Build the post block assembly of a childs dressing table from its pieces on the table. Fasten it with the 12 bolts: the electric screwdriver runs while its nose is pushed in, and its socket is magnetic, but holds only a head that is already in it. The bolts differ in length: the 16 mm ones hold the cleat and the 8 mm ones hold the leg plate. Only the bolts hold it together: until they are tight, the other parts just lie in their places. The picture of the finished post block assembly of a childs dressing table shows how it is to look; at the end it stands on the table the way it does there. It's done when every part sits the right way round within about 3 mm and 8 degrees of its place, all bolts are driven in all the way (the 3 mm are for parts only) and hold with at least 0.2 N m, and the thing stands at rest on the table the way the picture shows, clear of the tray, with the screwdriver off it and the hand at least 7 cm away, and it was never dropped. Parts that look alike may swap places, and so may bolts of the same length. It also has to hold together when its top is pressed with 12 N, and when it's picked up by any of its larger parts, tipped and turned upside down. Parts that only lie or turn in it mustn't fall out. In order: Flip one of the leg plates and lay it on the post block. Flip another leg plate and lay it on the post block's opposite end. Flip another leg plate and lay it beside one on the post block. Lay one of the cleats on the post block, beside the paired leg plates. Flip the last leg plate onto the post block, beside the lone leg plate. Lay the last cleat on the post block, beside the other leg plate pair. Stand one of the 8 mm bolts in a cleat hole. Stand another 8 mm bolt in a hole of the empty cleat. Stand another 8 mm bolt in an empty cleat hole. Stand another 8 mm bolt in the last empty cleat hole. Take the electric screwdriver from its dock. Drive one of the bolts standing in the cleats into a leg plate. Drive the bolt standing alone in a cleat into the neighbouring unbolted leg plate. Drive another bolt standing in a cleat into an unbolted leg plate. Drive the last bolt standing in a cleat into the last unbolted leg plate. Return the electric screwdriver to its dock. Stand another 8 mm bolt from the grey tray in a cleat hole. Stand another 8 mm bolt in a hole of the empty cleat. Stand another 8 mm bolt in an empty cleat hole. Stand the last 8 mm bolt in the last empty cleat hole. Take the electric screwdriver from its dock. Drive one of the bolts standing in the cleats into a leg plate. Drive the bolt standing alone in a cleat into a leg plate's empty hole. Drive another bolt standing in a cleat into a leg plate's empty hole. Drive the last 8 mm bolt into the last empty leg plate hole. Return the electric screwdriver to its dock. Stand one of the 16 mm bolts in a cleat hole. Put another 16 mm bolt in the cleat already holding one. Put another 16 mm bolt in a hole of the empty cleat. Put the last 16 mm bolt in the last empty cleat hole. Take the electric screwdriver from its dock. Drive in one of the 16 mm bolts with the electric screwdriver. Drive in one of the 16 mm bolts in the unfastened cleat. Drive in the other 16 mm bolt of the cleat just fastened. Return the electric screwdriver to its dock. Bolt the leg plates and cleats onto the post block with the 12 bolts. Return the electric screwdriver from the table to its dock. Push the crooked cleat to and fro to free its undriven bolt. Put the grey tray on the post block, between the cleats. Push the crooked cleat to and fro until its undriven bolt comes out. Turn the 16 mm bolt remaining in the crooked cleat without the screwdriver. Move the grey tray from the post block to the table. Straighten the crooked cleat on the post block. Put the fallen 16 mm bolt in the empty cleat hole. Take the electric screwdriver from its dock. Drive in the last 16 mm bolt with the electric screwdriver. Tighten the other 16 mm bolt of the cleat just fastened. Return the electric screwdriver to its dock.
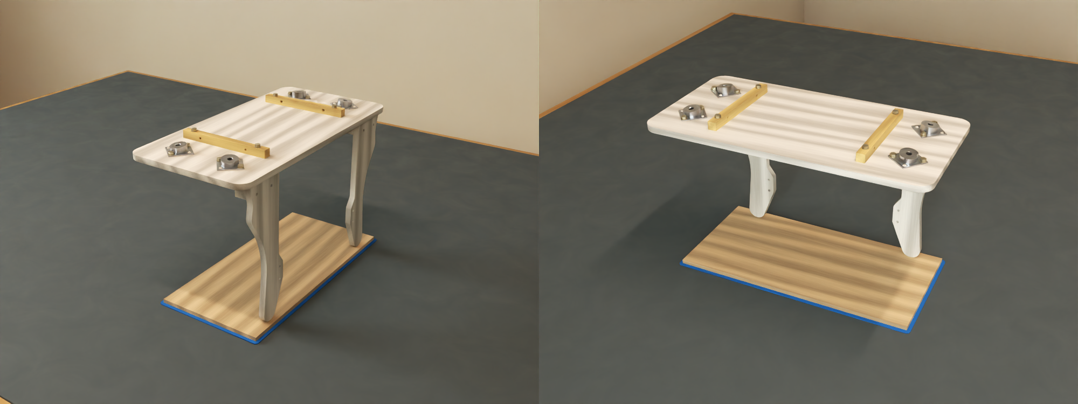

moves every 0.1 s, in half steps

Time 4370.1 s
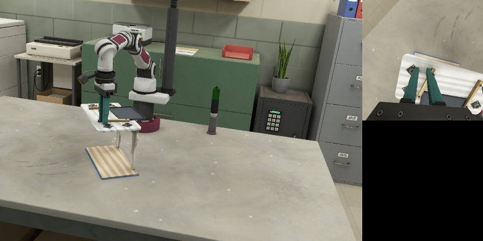C519 R442617576499600501443498582019

hold
hold
hold
hold
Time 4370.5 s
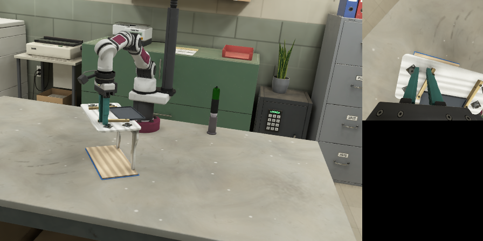C519 R442617576499600501442498582019

hold
hold
R500500497
R499500498
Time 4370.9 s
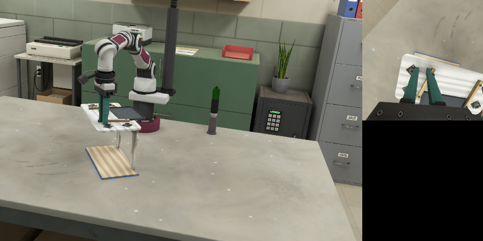C519 R442617576499600501443498582019

R498500501
hold
hold
hold
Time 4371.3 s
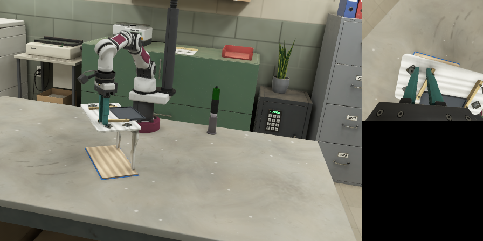C519 R442617576499600501443498582019

hold
hold
hold
hold
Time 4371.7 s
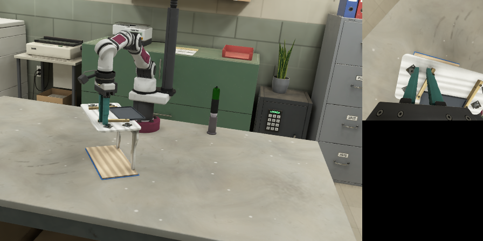C519 R442617576499600501443498582019

hold
hold
hold
hold
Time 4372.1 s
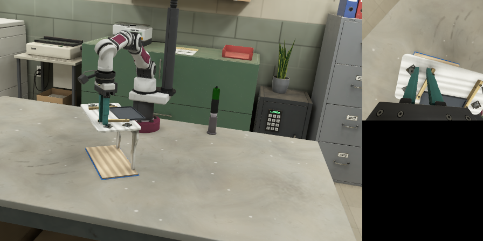C519 R442617576499600501443498582019

hold
hold
hold
hold
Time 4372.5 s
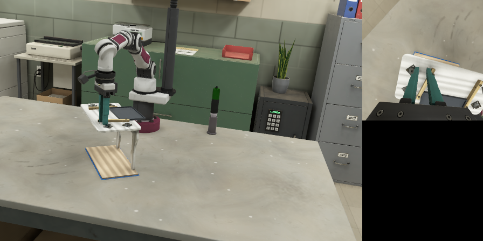C519 R442617576499600501443498582019

hold
hold
hold
hold
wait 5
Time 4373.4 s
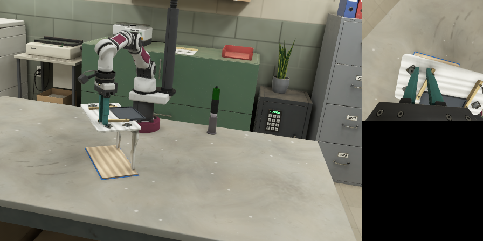C519 R442617576499600501442499582019

hold
hold
hold
hold
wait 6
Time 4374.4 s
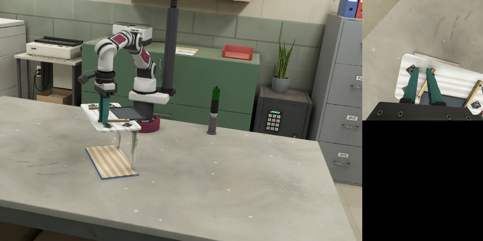C519 R442617576499600501442499582019

hold
hold
hold
hold
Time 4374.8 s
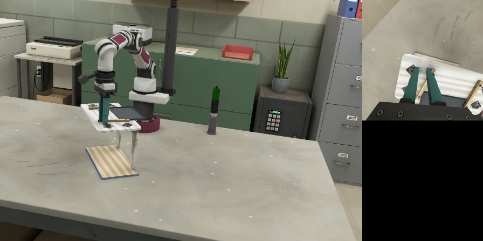C519 R442617576499600501442499582019

hold
hold
hold
hold
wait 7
